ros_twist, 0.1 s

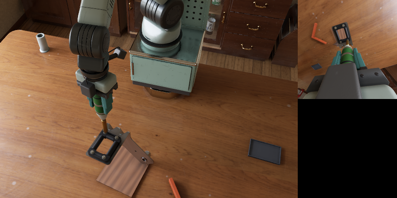R 439 -96 337, 1 0 -100, -27 -96 0, 38. Camera 923 170 1002, -62 -16 -77, -26 96 1

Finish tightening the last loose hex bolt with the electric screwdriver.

twist: {linear: {x: 0.001, y: -0.004, z: -0.012}, angular: {x: 0.00, y: 0.00, z: 0.00}}
gripper: {position: 0.028}
